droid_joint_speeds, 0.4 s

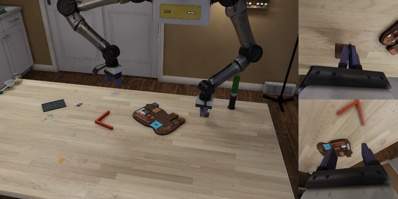R joints 63 72 -123 130 38 -56 -68, 230 -341 1037, 0 -1 -100, -57 -82 1, 68. L joints -15 31 -51 98 7 -65 47, 133 177 827, -1 0 -100, -12 -99 0, 7. Torso joints 717. Base. Camera 1524 134 1780, -83 -17 -53, -20 98 0

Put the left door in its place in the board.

[0.00, 0.00, 0.00, 0.00, 0.00, 0.00, 0.00, 0.28, 0.31, -0.17, -0.54, -0.09, -0.09, -0.15, -0.77, 1.00, 0.000, 0.000, 0.000, 0.000]
